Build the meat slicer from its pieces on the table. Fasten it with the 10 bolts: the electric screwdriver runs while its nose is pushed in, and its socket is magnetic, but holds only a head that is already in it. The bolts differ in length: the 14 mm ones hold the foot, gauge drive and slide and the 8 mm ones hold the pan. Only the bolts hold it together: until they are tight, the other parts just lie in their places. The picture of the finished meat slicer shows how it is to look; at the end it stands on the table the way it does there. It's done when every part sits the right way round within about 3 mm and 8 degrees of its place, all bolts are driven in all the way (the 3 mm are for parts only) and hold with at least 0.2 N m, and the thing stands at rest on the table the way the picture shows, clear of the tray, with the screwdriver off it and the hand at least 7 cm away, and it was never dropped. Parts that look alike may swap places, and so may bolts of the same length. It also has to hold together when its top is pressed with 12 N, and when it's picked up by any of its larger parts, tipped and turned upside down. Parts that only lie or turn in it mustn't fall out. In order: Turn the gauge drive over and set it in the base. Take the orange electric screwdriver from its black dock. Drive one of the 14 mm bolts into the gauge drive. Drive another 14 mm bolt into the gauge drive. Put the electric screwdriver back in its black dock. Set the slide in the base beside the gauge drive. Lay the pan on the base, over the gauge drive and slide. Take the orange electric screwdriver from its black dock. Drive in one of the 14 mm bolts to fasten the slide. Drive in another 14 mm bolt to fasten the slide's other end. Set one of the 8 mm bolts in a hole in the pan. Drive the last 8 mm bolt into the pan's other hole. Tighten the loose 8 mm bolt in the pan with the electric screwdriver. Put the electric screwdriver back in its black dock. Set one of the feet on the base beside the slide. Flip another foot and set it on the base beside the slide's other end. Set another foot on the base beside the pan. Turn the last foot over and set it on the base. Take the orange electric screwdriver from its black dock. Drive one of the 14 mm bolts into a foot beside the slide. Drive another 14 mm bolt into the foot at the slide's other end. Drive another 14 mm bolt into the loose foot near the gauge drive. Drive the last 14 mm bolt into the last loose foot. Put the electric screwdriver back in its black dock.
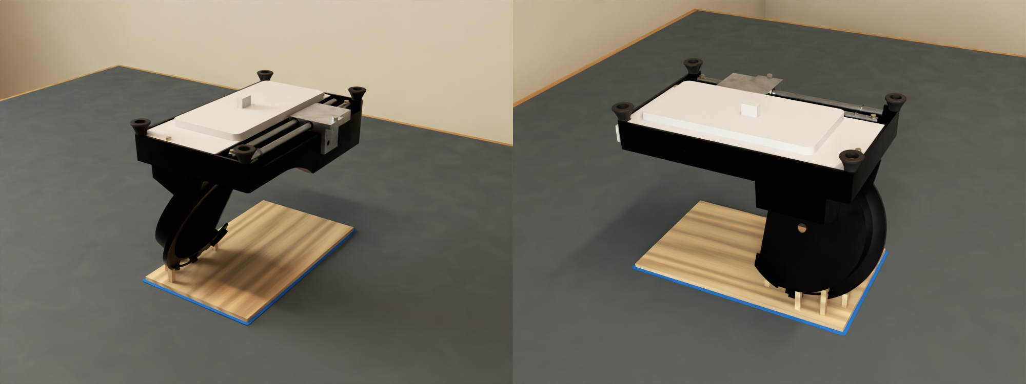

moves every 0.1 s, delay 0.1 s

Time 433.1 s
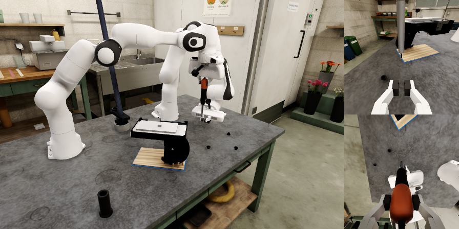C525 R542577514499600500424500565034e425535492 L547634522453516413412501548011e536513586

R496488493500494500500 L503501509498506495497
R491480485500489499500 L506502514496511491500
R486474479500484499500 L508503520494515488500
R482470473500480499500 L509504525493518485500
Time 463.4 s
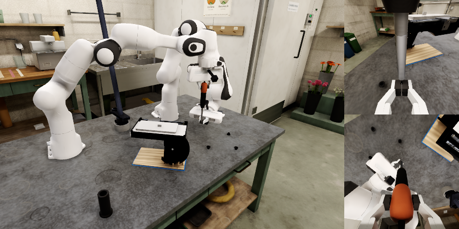C525 R542582514500600500407500464034e424534490 L542634514454522414412500547002e530510580

R500500501
hold
hold
hold
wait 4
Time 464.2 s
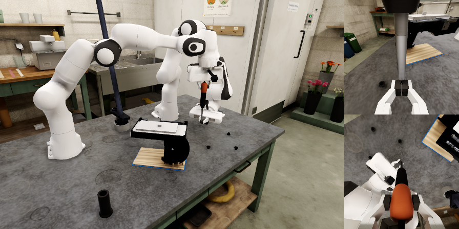C525 R542582514501600499407500464034e424534490 L542634514454522414412500548002e530510580

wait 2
R500500500500505500500
R500500500500510500500
R500500500500513499500
R500500500500514499500
R500500501500513500500
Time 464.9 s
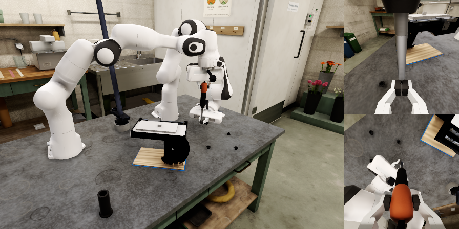C525 R542582514501600499402500478034e424533491 L542634514454522414412500548002e530510580

R501500500500513500500
R501500500500513500500
R501499500500513499500
R500500500500513499500
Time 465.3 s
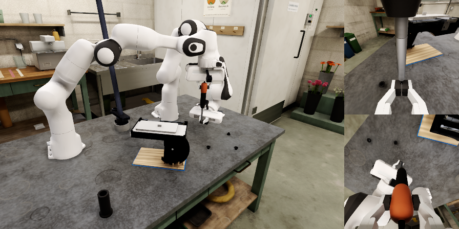C525 R542583514500600499400500498034e424534491 L542634514454522414412500548002e530510580

R500499501500514499500
R501499501500514500500
R501499501500513499500
R500500500500513499500
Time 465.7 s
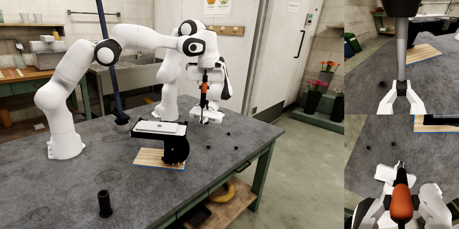C525 R542583514500600499402500519034e424534492 L542634514454522414412500547000e530510580

R500499500500513499500
R500499500500513500500
R501499500500513500500
R501499500500513500500
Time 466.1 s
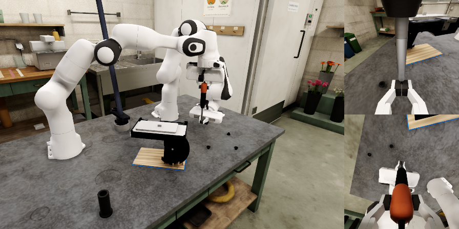C525 R542583514500600499407500538034e424534493 L542634514454522414412500548002e530510580

R501499500500513500500
R500499500500513499500
R500500500500513499500
R500500500500513499500
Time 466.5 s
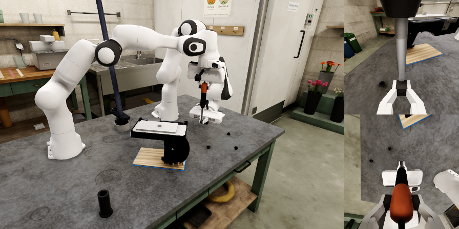C525 R542583514499600499417500556034e424535493 L542634514454522414412500548000e530510580

R500500500500513499500
R501500500500513499500
R501500500500512500500e500502505
R501500500500505500500
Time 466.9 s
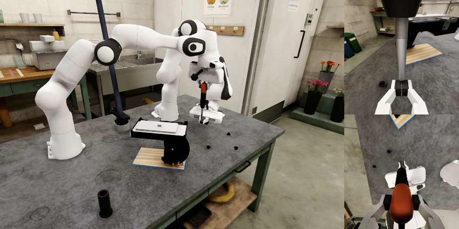C525 R542583514499600499429500571034e425535494 L543634514454522414412500547002e530510580

R500500501500496499500
R500500500500492499500
R500500500500493499500
R500500499500496500500
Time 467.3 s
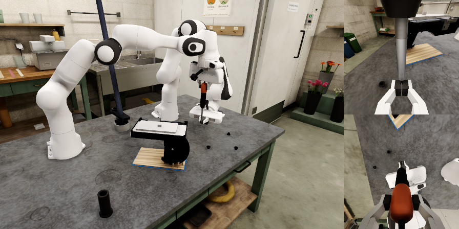C525 R542583514499600498426501568034e424535494 L543634514454522414412500547002e530510580

R500500499500498500500
R500499499
hold
hold
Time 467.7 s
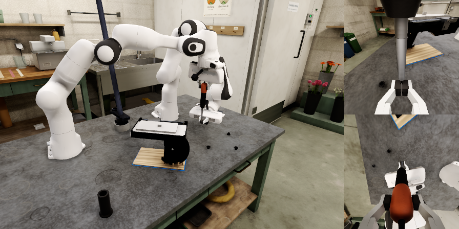C525 R542583514499600499424500565034e424535494 L542634514454522414412500548002e530510580

hold
hold
hold
hold
R500499500
hold
hold
L500500500
hold
R500498501
R500497501
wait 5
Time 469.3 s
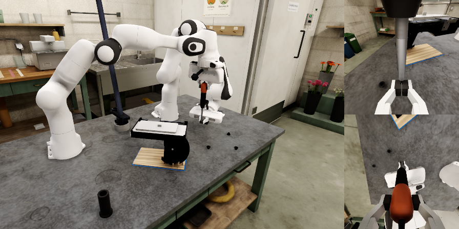C525 R542583514499600498424501565034e424535494 L542634514454522414412500548002e530510580

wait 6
R500499500
R500501500
hold
L500501500500500500515
L500500500500500500508
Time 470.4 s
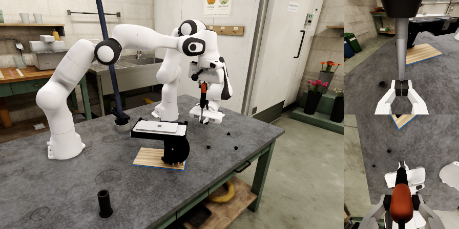C525 R542583514499600498424501565034e424535494 L542634514454522414412500548002e530510580

hold
hold
hold
R500498500
R500496500
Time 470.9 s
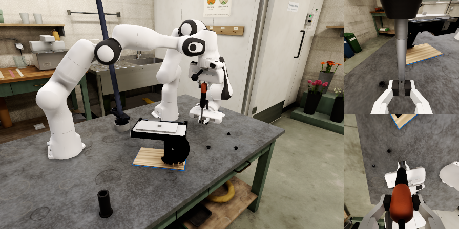C525 R542583514500600499424501565034e424535494 L542634514454522414412500547010e530510580

R500495500
R500495500 L501500502
R500492501 L504500507
R500488501 L508500514
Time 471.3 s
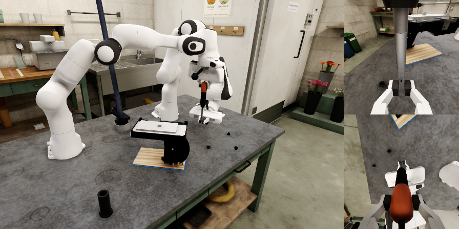C525 R542581515499600498424501565034e424535494 L543634515454522414412500548010e530510581

R500487501 L509500517
R500489500 L509499517
L505498512
R500497500
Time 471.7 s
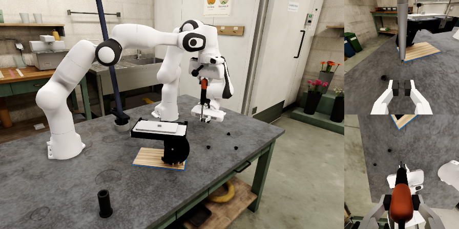C525 R542577515500600499424501565034e425536494 L547634521454522414412500547010e531510583

L500500501
hold
hold
hold
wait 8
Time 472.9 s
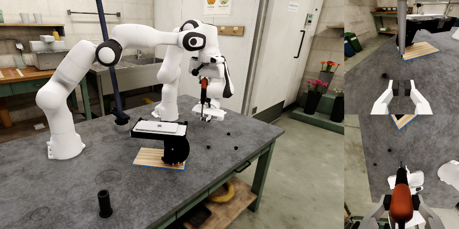C525 R542577515500600498424501565034e425536494 L547633522454522414412500547010e531510583

hold
hold
hold
hold
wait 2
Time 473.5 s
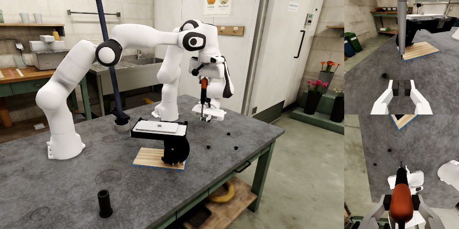C525 R542577515499600498424501565034e425536494 L547633522454522414412500547010e531510583

hold
hold
hold
hold
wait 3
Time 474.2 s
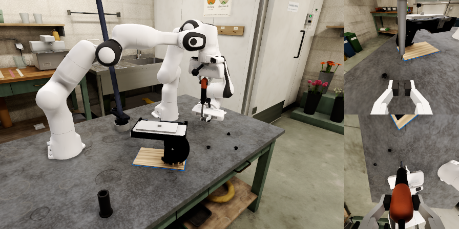C525 R542577515499600498424501565034e425536494 L547633522454522414412500547010e531510583

hold
hold
hold
hold
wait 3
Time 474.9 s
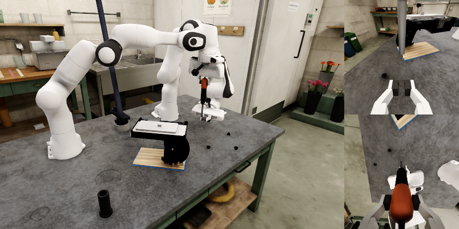C525 R542577515499600498424501565034e425536494 L547633522454522414412500547010e531510583

hold
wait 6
R499498500 L500500501501500500503
R495495498500497500500 L501501505502498501503
R488491495501493500500 L503503511505495502503
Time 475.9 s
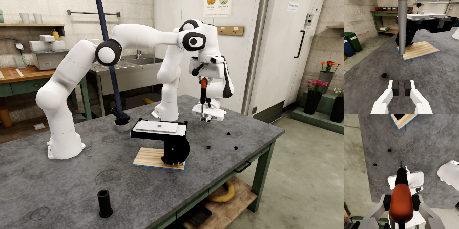C525 R541576515499600498423500564034e424535494 L547634523454523414412499547013e530510584

R478483491501486500500 L505505521510492503496
R468478487501481500500 L507506529513489503500
R460475485502477499500 L509508536516486504500
R456476482502475500500 L508511540519484505500
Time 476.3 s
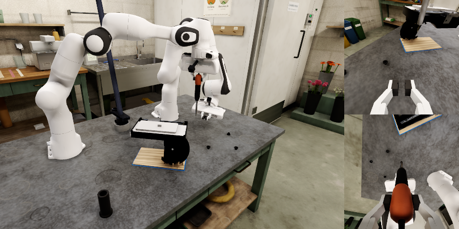C525 R529569510500600500409500541034e410519490 L550636534467537413406488531007e524506588

R454477481501475500500 L509512543520484505500
R454478482500476500500 L509513544519484505500
R455480483499478500500 L510513544519484505500
R456484484499479501500 L511512543519484505500
